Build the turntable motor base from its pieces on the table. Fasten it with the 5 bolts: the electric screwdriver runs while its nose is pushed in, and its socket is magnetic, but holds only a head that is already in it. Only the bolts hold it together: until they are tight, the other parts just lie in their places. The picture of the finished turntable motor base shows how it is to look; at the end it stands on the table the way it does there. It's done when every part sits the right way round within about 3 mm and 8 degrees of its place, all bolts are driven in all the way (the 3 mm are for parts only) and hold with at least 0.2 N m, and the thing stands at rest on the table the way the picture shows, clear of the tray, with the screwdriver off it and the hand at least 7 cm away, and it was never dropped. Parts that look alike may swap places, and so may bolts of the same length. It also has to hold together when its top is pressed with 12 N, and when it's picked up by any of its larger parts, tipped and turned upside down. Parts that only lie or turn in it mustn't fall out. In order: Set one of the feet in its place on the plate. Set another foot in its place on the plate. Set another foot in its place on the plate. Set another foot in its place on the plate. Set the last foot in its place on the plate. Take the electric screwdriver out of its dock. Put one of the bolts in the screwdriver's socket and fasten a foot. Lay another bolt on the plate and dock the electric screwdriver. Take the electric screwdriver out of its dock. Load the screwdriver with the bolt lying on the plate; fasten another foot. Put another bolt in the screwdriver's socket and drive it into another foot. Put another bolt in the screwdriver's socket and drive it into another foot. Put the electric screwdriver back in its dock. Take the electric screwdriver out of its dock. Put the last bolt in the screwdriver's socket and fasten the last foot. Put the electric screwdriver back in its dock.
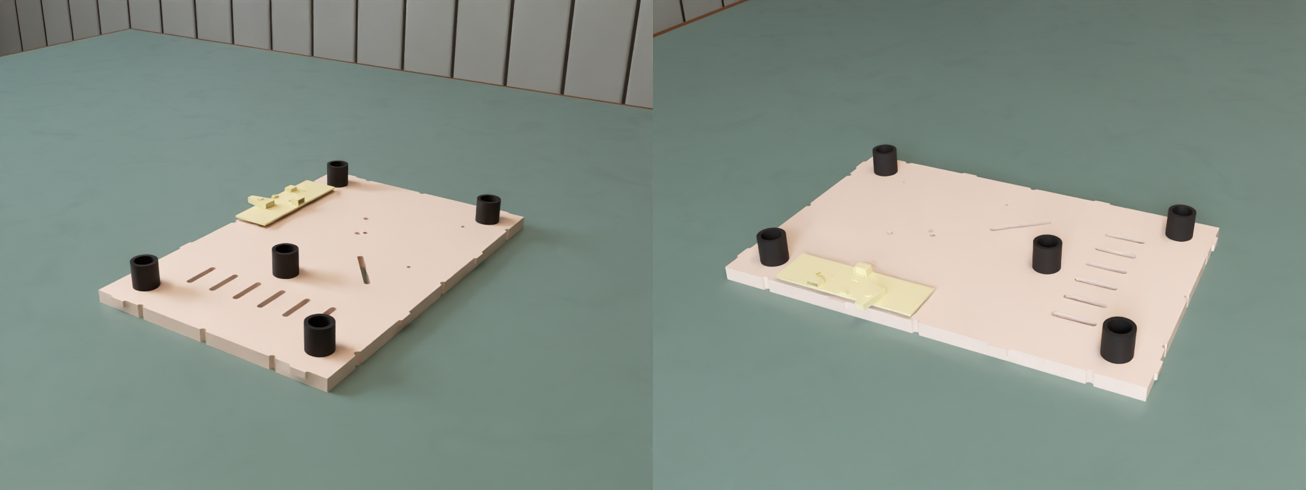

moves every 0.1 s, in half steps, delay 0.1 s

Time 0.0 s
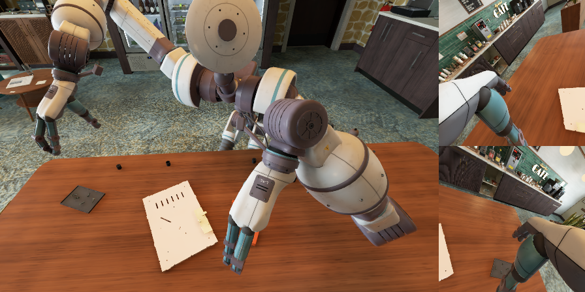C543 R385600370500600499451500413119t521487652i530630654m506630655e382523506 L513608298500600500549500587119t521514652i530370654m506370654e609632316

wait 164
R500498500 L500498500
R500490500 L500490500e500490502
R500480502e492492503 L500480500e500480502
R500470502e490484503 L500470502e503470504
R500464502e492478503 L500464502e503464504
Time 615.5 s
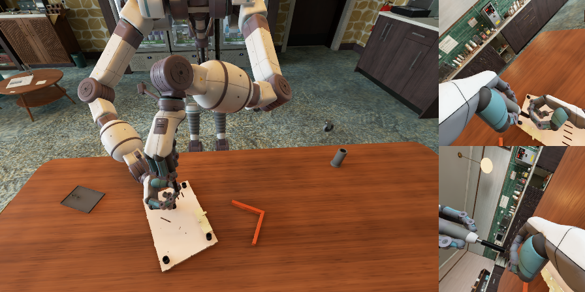C543 R465641342596479480481507402000t524551633i528564635m509555584e356610461 L464607342509600503522495597018t521462652i534420654m508426655e551596428

hold
hold
hold
hold
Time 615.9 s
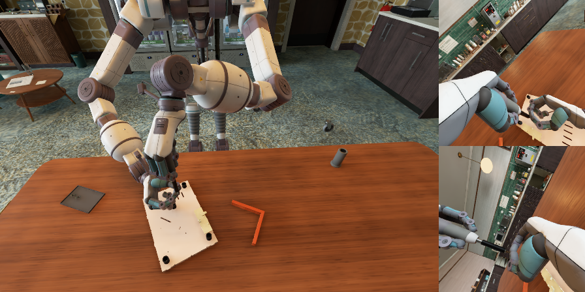C543 R465641342596479480481507402000t524551633i528564635m509555584e356610461 L464607342509600503522495597018t521462652i534420654m508426655e551596428

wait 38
Rt501505497i500497498
Rt501499498i500502499m500500503
Rt501492500i499509500m500500507
Rt501489500i499512501m500500507
Ri498510502m500500506
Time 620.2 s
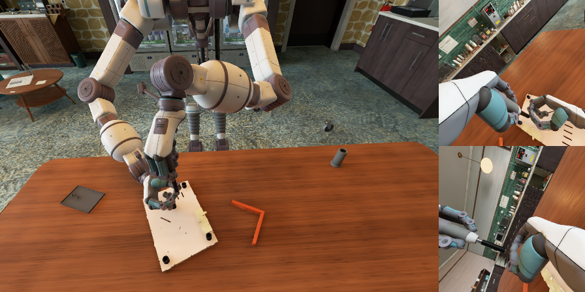C543 R465641342596479480481507402000t524547633i528569634m509554588e356610461 L464607342509600503522495597018t522462652i534420654m508426655e551596428

hold
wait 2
Ri500500499
hold
R492500501 L500492502
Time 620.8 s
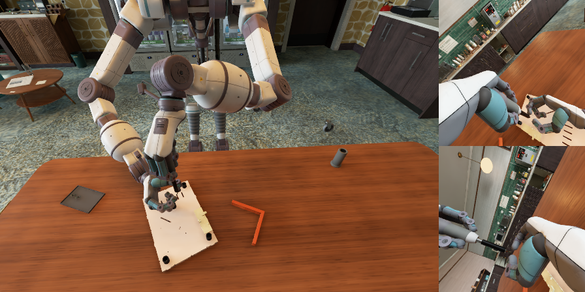C543 R465641342596479480481507402005t524540633i526577635m509554593e356610461 L464607342509600503522495597018t522462652i534420654m508426655e551596428

R477500505 L500482502e511482490
R457500510498498502500t500497500i500503500 L499482510
R437502513497492507500t500493500i499507500 L498500525e516498502
R435504513494484511500t500490501i499510500 L494528543
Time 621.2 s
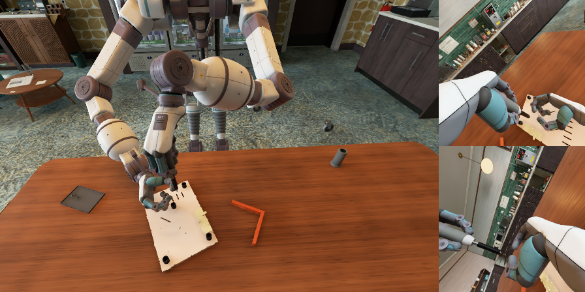C543 R459641343596479480481506402007t524539633i526578635m509554593e353608462 L464605343509600503522495597018t522462652i534420654m508426655e553594427

R451506509488478518500t500489501i499511500 L495544559
R473506508485472522500t500489503i499510502 L492550570
R481506507485470524500t497489507i497510507 L493556574
R479508507485470524500t496489513i497507511 L491558574
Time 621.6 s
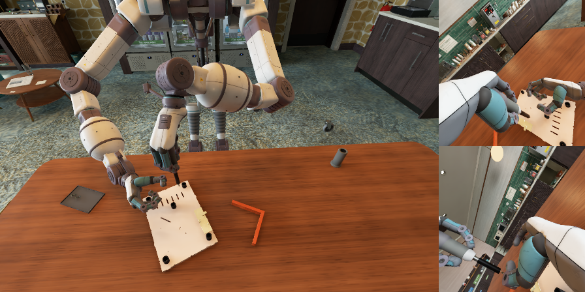C543 R451643346600491497496497400027t524525635i525591636m509554593e346597457 L463614355509600503522495598018t522462652i534420654m508426655e556601432

R479508507485470524500t498491514i497511516 L491558576e518540542
R479508507485470524500t500490512i499511512 L491558574
R479506507485470524500t502490506 L493558566
R481508509485470524500t502490503i500509502 L493560551
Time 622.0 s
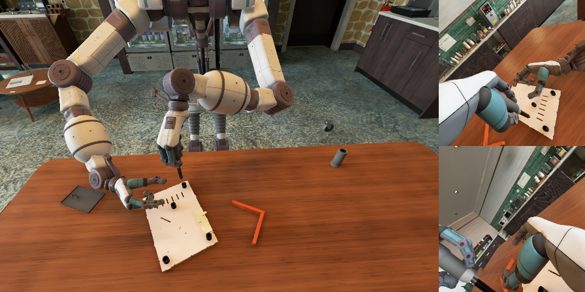C543 R447645348598508516517488402048t521512652i521606654m509554593e345586449 L461626370509600503522496598018t522462652i534420654m508426655e560609441

R481508507485470524500 L496558529t505468487
R483506507485470524500t500495500i500504500 L499548510
R483508507485470524500t498498500 L500534502
R485508506485470524500 L500518500
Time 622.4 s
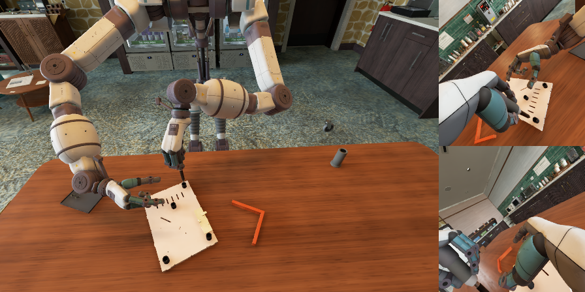C543 R442648351591526533538484409060t523503653i521613655m509554593e346579442 L461637376509600503522495597018t521462652i534420654m508426655e561616447

R485508508485470524500t499500500 L500508500
R485506508485470524500
R483508509485470524500
R485506508485470524500
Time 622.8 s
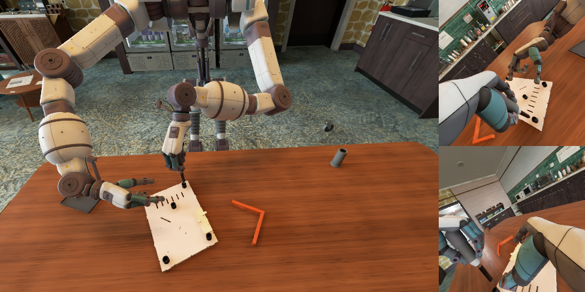C543 R439650354577543546558483420060t521503653i522613655m509554593e349572436 L461639375509600503522495597018t521462652i534420654m508426655e561616448

R485508510485470524500 Lt506468487
R485506510485470524500
R485508510485470524500
R487506510485470524500
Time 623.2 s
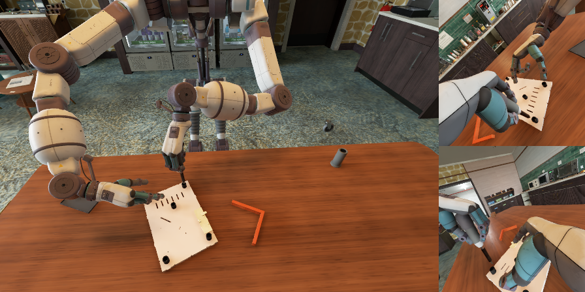C543 R435653356558560555575487435060t521503653i522613655m509554593e352566430 L461639376509600503522495597018t521462652i534420654m508426655e561616448

R488508512485470524500
R488508512485470524500
R486508512485470524500
R488508512485472524500e517456477
